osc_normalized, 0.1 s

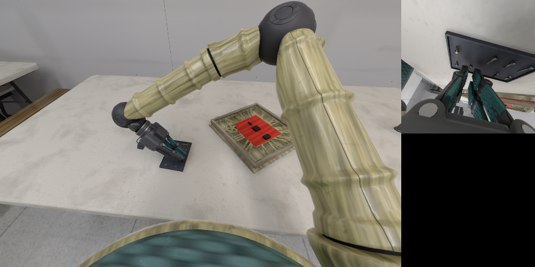R 475 134 799, -10 -70 -71, 99 -14 0, 12. Base. Head 6 44. Camera 131 9 1264, 71 8 -70, 11 -99 0

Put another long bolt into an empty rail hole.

[-0.002, -0.001, -0.009, 0.000, 0.000, 0.000, 0.78, 0.000, 0.000, 0.000, 0.000, 0.000]
